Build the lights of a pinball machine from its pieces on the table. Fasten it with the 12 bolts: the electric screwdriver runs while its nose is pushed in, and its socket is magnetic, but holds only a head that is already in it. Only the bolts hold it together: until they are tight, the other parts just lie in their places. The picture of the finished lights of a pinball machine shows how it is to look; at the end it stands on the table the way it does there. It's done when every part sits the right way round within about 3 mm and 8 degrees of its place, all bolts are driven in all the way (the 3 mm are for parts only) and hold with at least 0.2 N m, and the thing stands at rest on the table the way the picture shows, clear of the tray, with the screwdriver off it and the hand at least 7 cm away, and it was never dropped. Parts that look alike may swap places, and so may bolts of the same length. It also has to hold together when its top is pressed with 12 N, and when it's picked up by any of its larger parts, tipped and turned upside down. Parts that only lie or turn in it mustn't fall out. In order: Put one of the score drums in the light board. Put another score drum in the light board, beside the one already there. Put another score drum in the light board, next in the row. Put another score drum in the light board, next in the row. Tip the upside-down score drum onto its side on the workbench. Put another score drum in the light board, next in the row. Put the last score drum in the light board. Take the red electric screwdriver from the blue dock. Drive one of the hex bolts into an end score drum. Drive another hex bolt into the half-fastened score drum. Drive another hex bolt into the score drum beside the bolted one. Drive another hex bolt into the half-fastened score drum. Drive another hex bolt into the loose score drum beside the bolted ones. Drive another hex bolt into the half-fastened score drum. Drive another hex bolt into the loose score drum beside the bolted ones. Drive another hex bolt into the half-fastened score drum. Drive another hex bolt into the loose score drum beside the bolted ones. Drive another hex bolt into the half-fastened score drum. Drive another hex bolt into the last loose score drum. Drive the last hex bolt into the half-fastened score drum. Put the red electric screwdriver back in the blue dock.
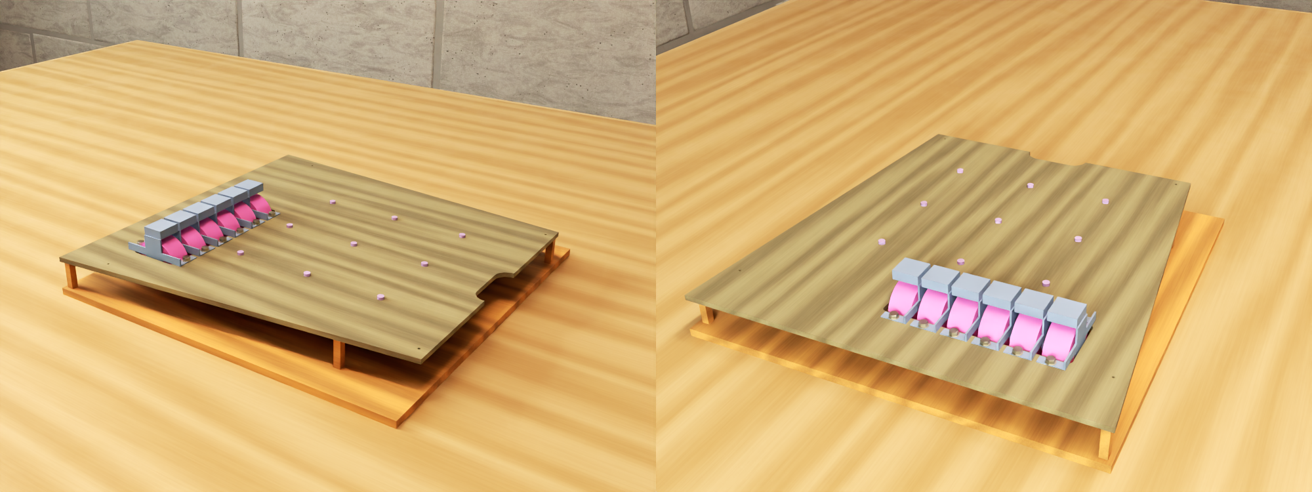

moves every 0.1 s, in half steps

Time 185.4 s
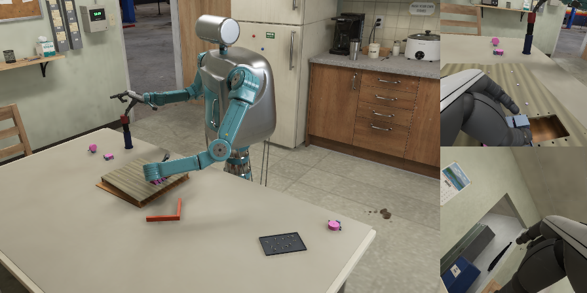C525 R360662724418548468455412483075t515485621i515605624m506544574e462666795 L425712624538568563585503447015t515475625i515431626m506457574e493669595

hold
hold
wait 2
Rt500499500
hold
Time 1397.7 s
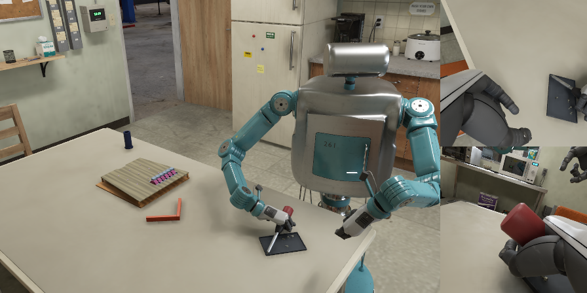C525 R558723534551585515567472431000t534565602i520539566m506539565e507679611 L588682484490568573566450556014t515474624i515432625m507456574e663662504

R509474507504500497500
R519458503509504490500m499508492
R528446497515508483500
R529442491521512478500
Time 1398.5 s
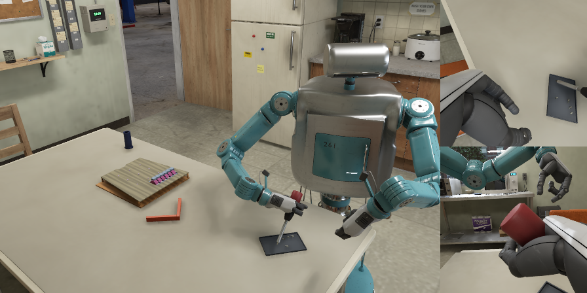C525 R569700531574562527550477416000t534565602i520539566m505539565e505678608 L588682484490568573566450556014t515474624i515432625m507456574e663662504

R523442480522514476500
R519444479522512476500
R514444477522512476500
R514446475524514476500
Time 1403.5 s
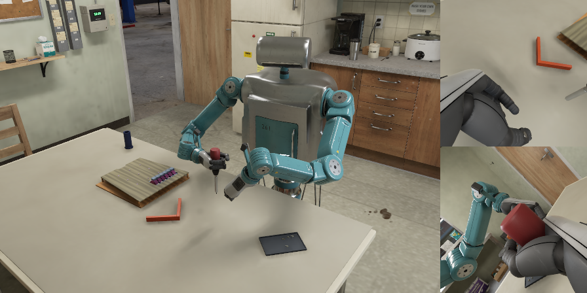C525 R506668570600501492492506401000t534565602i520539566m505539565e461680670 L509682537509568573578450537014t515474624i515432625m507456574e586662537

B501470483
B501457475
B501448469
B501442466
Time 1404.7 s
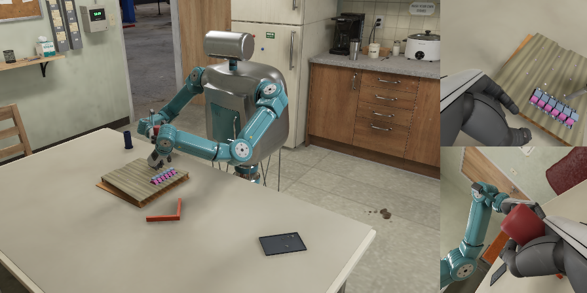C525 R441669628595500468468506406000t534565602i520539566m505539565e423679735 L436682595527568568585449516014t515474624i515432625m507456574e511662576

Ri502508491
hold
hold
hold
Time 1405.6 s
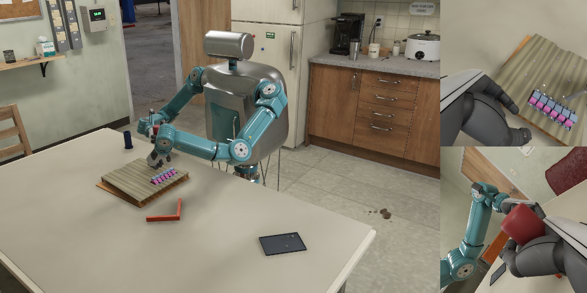C525 R441668628595501468468506406000t534565602i520539566m505539565e423680735 L436682595527568568585450516014t515474624i515432625m507456574e511662576

hold
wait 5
Ri501509492m500507491
hold
hold
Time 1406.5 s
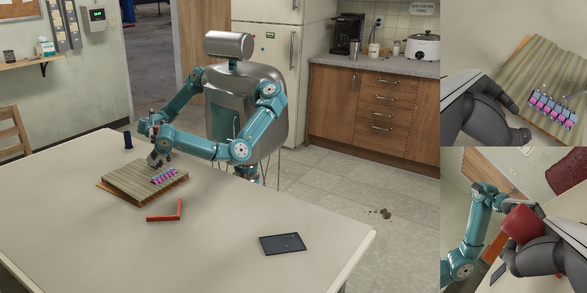C525 R441668628595501468468506406000t534565602i520539566m505539565e423680735 L436682595527568568585450516014t515474624i515432625m507456574e511662576

hold
hold
Rm500508492
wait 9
Rm501508493
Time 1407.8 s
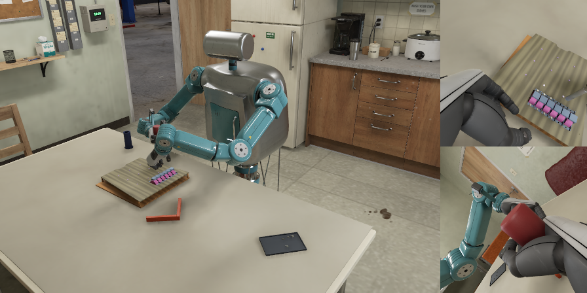C525 R441668628595501468468506406000t534565602i520539566m505539565e423680735 L436682595527568568585450516014t515474624i515432625m507456574e511662576

hold
hold
hold
Rm500508492
hold
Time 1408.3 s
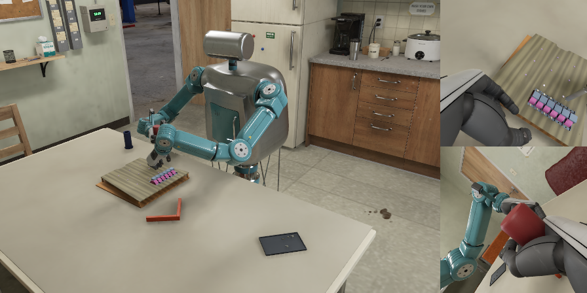C525 R441668628595501468468506406000t534565602i520539566m506539565e423680735 L436682595527568568585450516014t515474624i515432625m507456574e511662576

hold
hold
hold
Rm499508492
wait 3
Ri501509491
hold
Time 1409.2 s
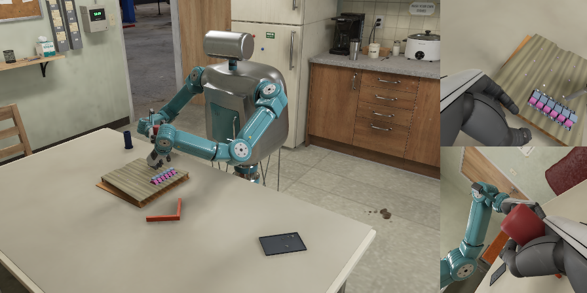C525 R441668628595501468468506406000t534565602i520539566m505539565e423680735 L436682595527568568585450516014t515474624i515432625m507456574e511662576

hold
Rm501508492
hold
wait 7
Rm500508492
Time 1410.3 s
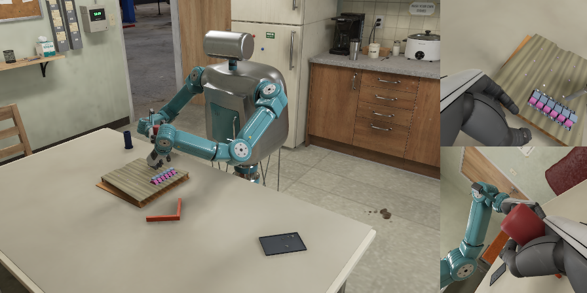C525 R441668628595501468468506406000t534565602i520539566m506539565e423680735 L436682595527568568585450516014t515474624i515432625m507456574e511662576

hold
hold
hold
hold
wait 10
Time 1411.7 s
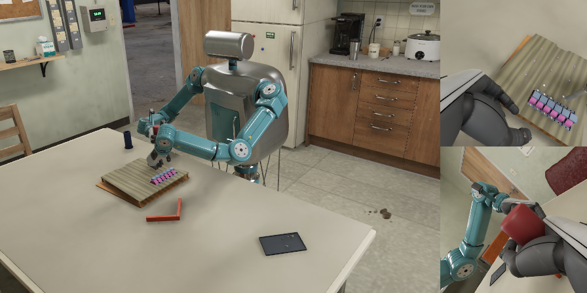C525 R441668628595501468468506406000t534565602i520539566m506539565e423680735 L436682595527568568585450516014t515474624i515432625m507456574e511662576

hold
Rm499508492
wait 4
Rm501508492
hold
hold
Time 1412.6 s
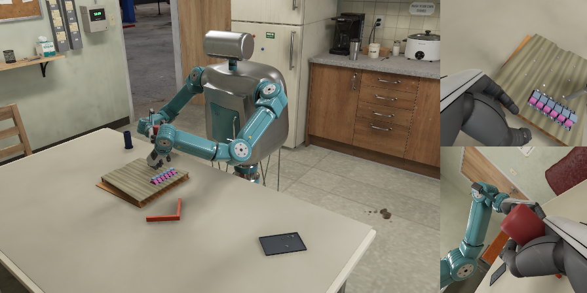C525 R441668628595501468468506406000t534565602i520539566m505539565e423680735 L436682595527568568585450516014t515474624i515432625m507456574e511662576

hold
hold
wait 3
R497510505i502509492
R490528512
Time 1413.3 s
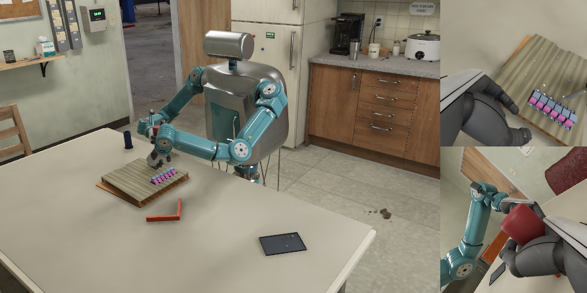C525 R441670629595501468468506406000t534565602i520539566m506539565e424680736 L436682595527568568585450516014t515474624i515432625m507456574e511662576

R490542512500502502500
R497548505
R502538500
R502526500
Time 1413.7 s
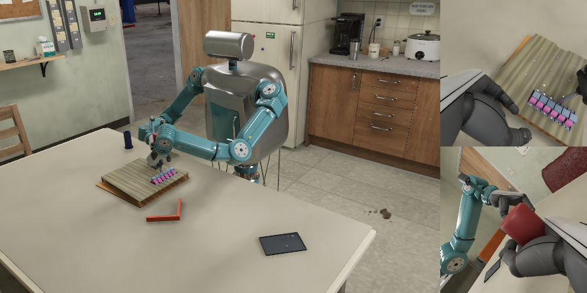C525 R440679630594501467467506406000t534565602i521539566m506539565e427683736 L436682595527568568585450516014t515474624i515432625m507456574e511662576

R500514500
R500508500
R500504500
Rm500507491
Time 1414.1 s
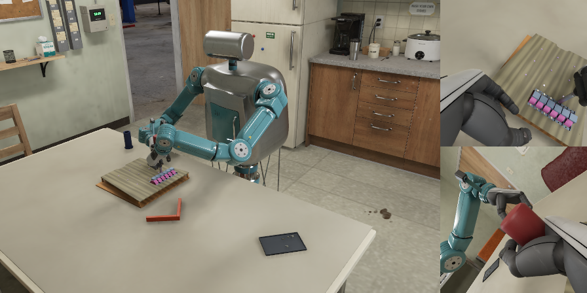C525 R440681630594501467467506406000t534565602i521539566m506539565e428683736 L436682595527568568585450516014t515474624i515432625m507456574e511662576

Ri501509491
hold
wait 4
Ri501509492m499508492
hold
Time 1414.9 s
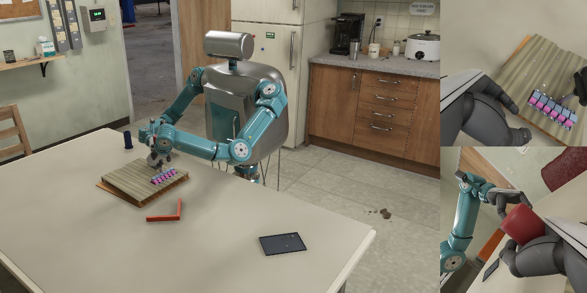C525 R440681630594501467467506406000t534565602i520539566m505539565e428683736 L436682595527568568585450516014t515474624i515432625m507456574e511662576

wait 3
Rm500508492
hold
Rm501508493
hold
hold
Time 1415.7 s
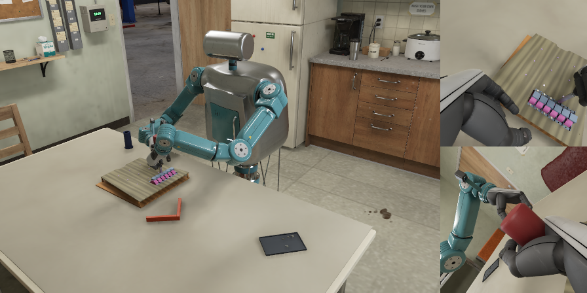C525 R440681630594501467467506406000t534565602i520539566m506539565e428683736 L436682595527568568585450516014t515474624i515432625m507456574e511662576

hold
hold
hold
hold
Rm500508492
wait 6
Ri500509491
hold
hold
hold
hold
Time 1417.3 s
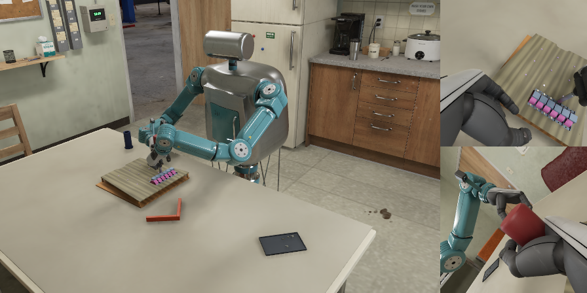C525 R440681630594501467467506406000t534565602i519539566m505539565e428683736 L436682595527568568585450516014t515474624i515432625m507456574e511662576

Rt500501499i502509491
hold
hold
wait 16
R500502500
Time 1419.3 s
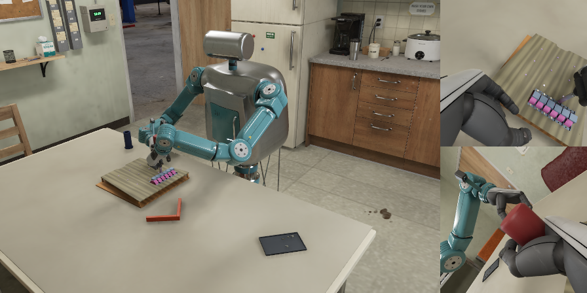C525 R440681630594501467467506406000t535565602i520539566m506539565e428683736 L436682595527568568585450516014t515474624i515432625m507456574e511662576

R500504500
R500504500
hold
hold
R500502500
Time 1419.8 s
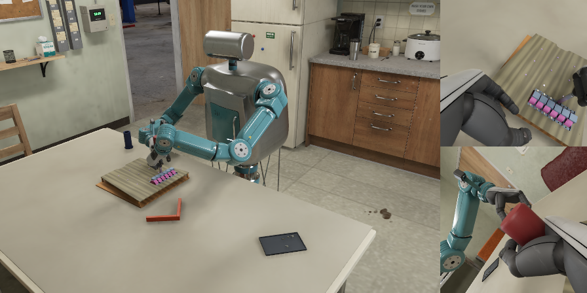C525 R440682630594501467467506406000t535565602i520539566m506539565e428684736 L436682595527568568585450516014t515474624i515432625m507456574e511662576

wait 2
R500500500
hold
Rm499507491
hold
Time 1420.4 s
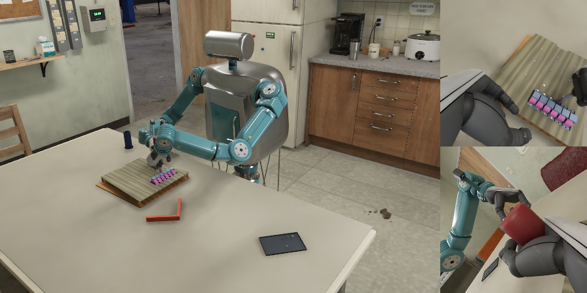C525 R440682630594501467467506406000t535565602i520539566m505539565e429684736 L436682595527568568585450516014t515474624i515432625m507456574e511662576

hold
Ri501509492m500508492
hold
hold
R500500500t500501500
hold
Rm501508492
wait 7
Ri502509492m500508493
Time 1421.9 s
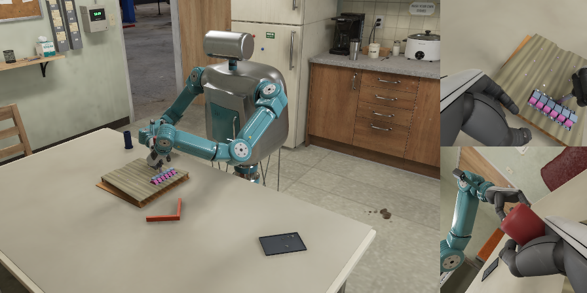C525 R440682629594501467467506406000t535565603i520539566m506539565e429684736 L436682595527568568585450516014t515474624i515432625m507456574e511662576

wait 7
Ri501509491
hold
Rm499508492
hold
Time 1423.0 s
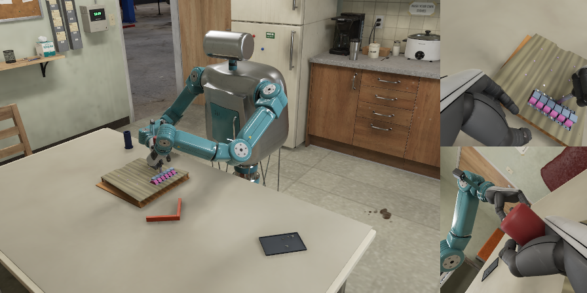C525 R440682629594501467467506406000t535565602i520539566m505539565e429684736 L436682595527568568585450516014t515474624i515432625m507456574e511662576

hold
Ri501509492
Rm500508492
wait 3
Ri501509491m501508492
R500500500
hold
R500500500
R500502500
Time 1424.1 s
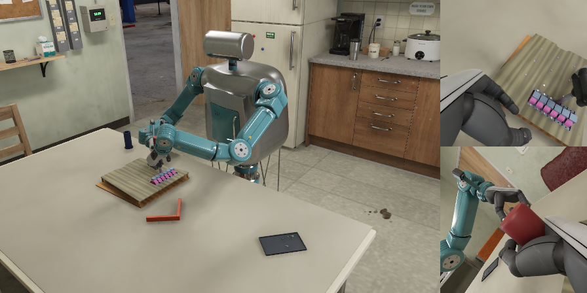C525 R440682629594501467467506406000t535565602i520539566m506539565e429684736 L436682595527568568585450516014t515474624i515432625m507456574e511662576

hold
R500502500
hold
hold
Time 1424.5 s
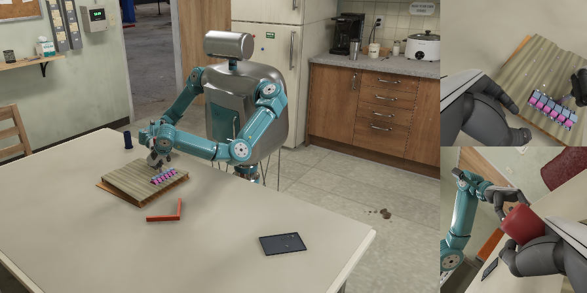C525 R440683629594501467467506406000t535565602i520539566m506539565e429684736 L436682595527568568585450516014t515474624i515432625m507456574e511662576

R500500500
Rm500508492
hold
hold
hold
R500500500
hold
hold
Rm499508492
hold
hold
hold
R500502500
Rt499501499
Rm500508492
hold
Rm501508492
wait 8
Rm500507491
hold
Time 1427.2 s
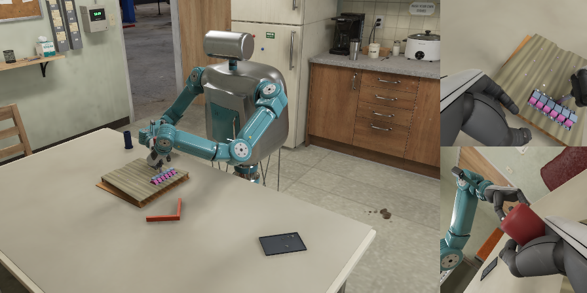C525 R440683629594502467467506406000t535565602i520539566m506539565e429684736 L436682595527568568585450516014t515474624i515432625m507456574e511662576

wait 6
Rm499508492
hold
hold
Rm500508492
hold
hold
R500502500
hold
R502504500
R502506498
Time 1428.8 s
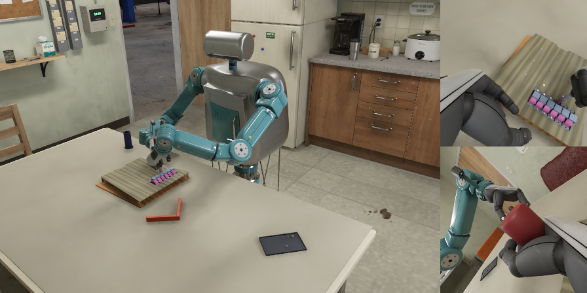C525 R440683629594502467467506406000t535565602i520539566m505539565e429684736 L436682595527568568585450516014t515474624i515432625m507456574e511662576

hold
R500504500
R500504502
Rm501508493
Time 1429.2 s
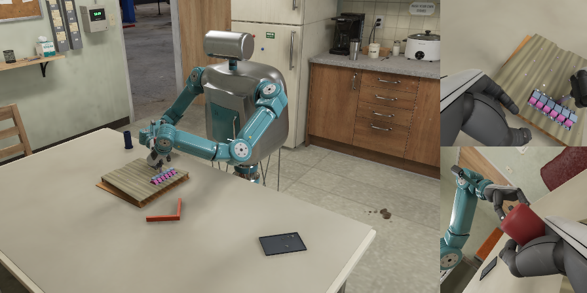C525 R440684629594502467467506406000t535565602i520539566m505539565e429684736 L436682595527568568585450516014t515474624i515432625m507456574e511662576

R500506500i502509492
hold
hold
Ri501509492
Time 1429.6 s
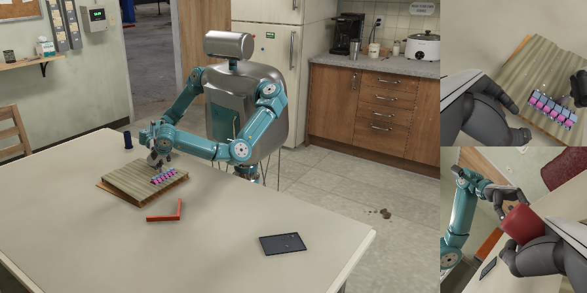C525 R440684629594503467467506406000t535565602i521539566m506539565e429684736 L436682595527568568585450516014t515474624i515432625m507456574e511662576

hold
Rm499508492
hold
hold
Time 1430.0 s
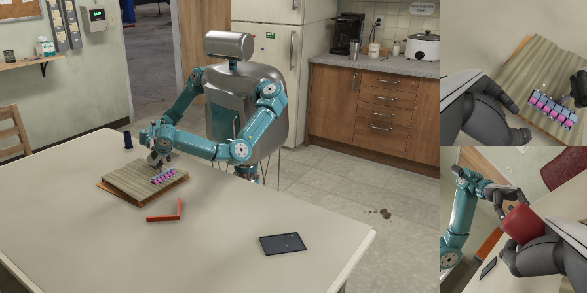C525 R440684629594503467467506406000t535565602i521539566m505539565e429684736 L436682595527568568585450516014t515474624i515432625m507456574e511662576

R500506500
hold
hold
R502506500i500509492
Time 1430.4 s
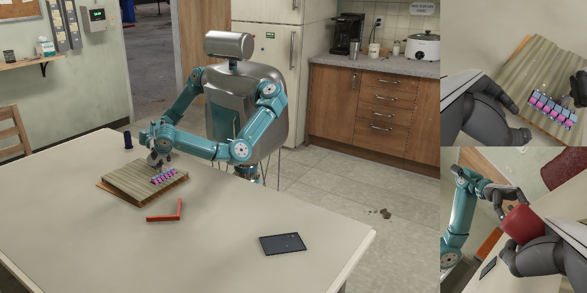C525 R440684629594503467467506406000t535565602i521539566m505539565e429684735 L436681595527568568585450516014t515474624i515432625m507456574e511662576

hold
hold
Ri501509491
hold
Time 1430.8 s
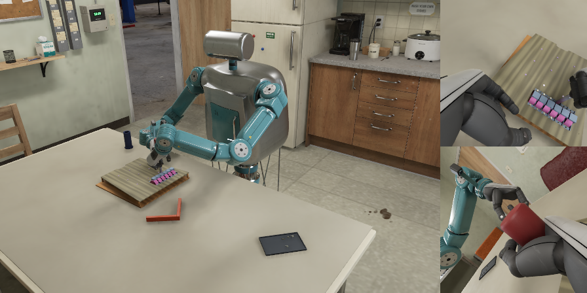C525 R441685629594503467466506406000t534565602i520539566m505539565e429684736 L436681595527568568585450516014t515474624i515432625m507456574e511662576

R500506500
hold
R500506500
hold
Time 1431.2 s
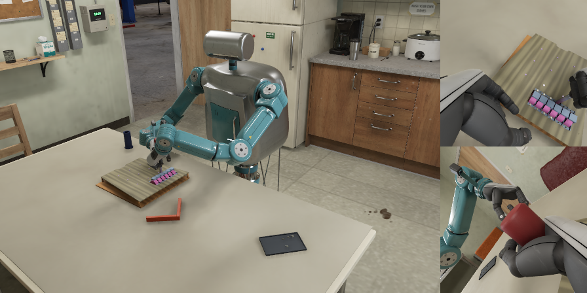C525 R441685629594503467466506406000t534565602i520539566m505539565e429684736 L436681595527568568585450516014t515474624i515432625m507456574e511662576

R500506500
Rt500502499
hold
hold
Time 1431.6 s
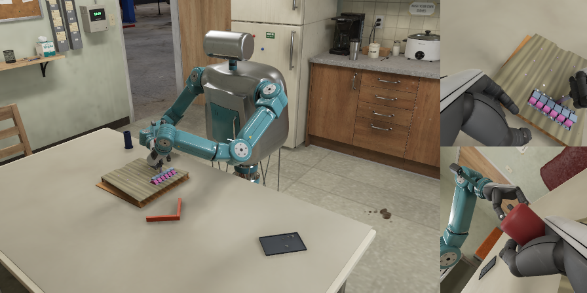C525 R441685629594503467467506406000t535565602i520539566m505539565e429684736 L436681595527568568585450516014t515474624i515432625m507456574e511662576

Ri502509491m501508492
hold
Rt500501499
Ri501509492
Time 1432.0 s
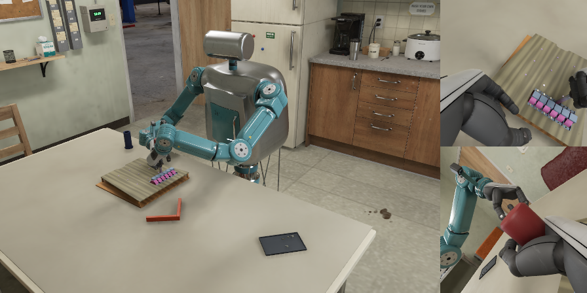C525 R440685629594503467467506406000t535565602i521539566m506539565e429684735 L436682595527568568585450516014t515474624i515432625m507456574e511662576

Rt499500500
hold
Rm499508492
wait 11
Rm500508493
hold
hold
hold
hold
hold
hold
Ri500509492
hold
hold
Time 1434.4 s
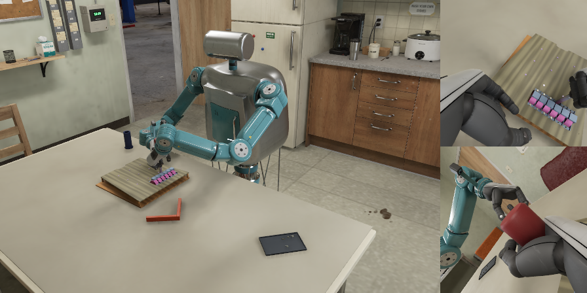C525 R441685629594503467466506406000t534564602i520539566m505539565e429684736 L436681595527568568585450516014t515474624i515432625m507456574e511662576

Ri501509492
Rt500501499m500508492
hold
Rt500502499
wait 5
Ri502509492
hold
hold
Rt499501499
hold
hold
hold
hold
Ri501509491
hold
hold
hold
hold
Ri500509491
hold
hold
hold
R500504500
R500494500
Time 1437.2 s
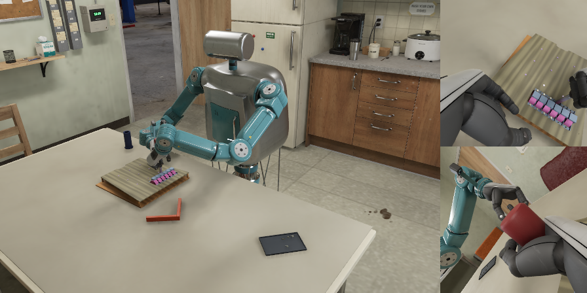C525 R441685629594503467466506406000t534565602i520539566m505539565e429684736 L436681595527568568585450516014t515474624i515432625m507456574e511662576

R500478500
R500450500i502509492
R501424504498496498500
R508434535498486500500
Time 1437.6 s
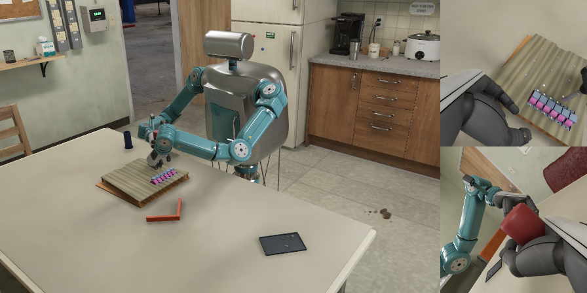C525 R441674631595501469469506405000t534565602i520539566m505539565e426682736 L436681595527568568585450516014t515474624i515432625m507456574e511662576

R516454568498478500500m500507491
R517476576500476500500e489474542
R513486563500478500500
R506494535500486500500
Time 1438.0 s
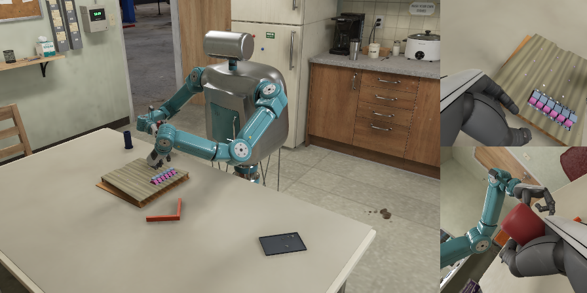C525 R444669645599501484484506402000t534565602i520539566m505539565e424677744 L436682595527568568585450516014t515474624i515432625m507456574e511662576

R502498514i501509491
hold
Rm500508492
hold
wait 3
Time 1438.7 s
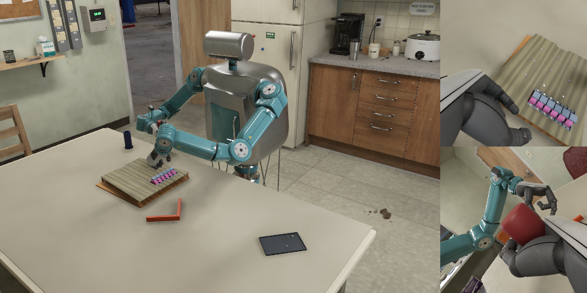C525 R444669646599501485485506401000t534565602i520539566m505539565e424676745 L436682595527568568585450516014t515474624i515432625m507456574e511662576

B500506504
B499517510
B498530518
B497542525
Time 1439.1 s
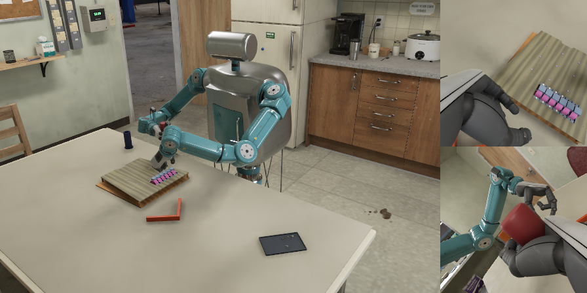C525 R450669639599501488488506401000t534565602i520539566m505539565e427676737 L443682588525568569584450519014t515474624i515432625m507456574e519662571

B497551531
B496558535
B495561537
Ri501509492 B495561537
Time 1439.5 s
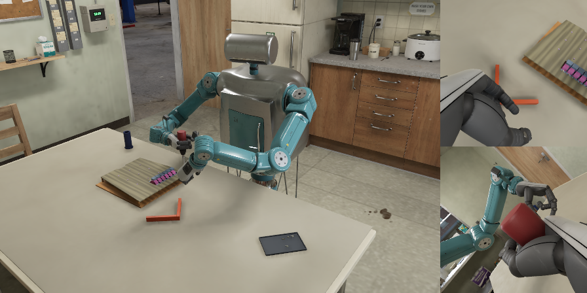C525 R474669614600501498498506400000t534565602i520539566m505539565e440676709 L472682562518568571582450527014t515474624i515432625m507456574e549662553

Rm500508493 B496558536
B497553532
B497545527
R498498500498500502500 B497535521
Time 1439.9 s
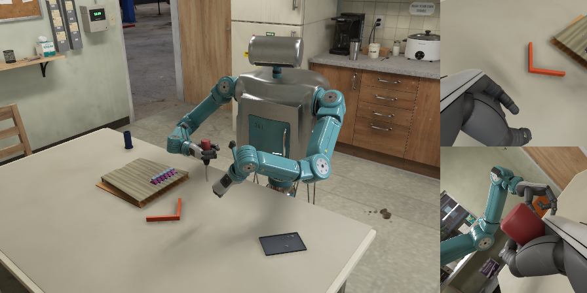C525 R499669592600501508508506401000t534565602i520539566m505539565e456676684 L503682541510568573579450535014t515474624i515432625m507456574e580662540

B498523515
R496500503 B500510507
B501506504
Rm500508492 B503514509
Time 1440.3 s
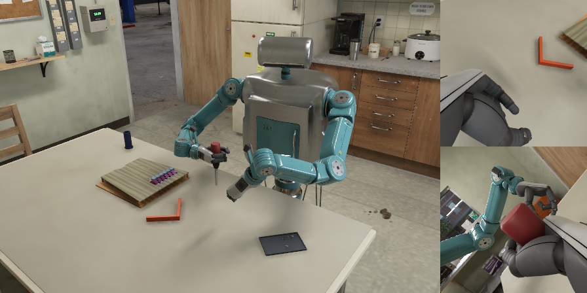C525 R506669586599501512512505401000t534565602i520539566m505539565e461676676 L511682536508568573578450538014t515474624i515432625m507456574e589662536

B506528517
B508541524
B509550530
B510556534
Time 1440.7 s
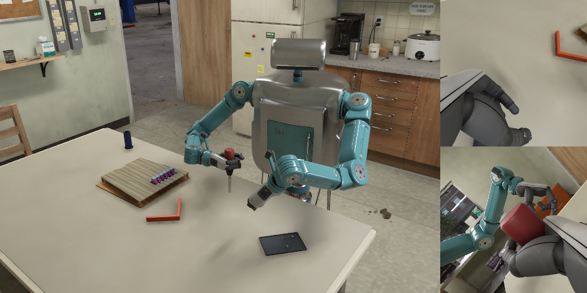C525 R522669570598501518518505402000t534565602i520539566m505539565e471677657 L531682520503568573575450543014t515474624i515432625m507456574e608662526

B510560537
B511561537
B511559536
B510554533
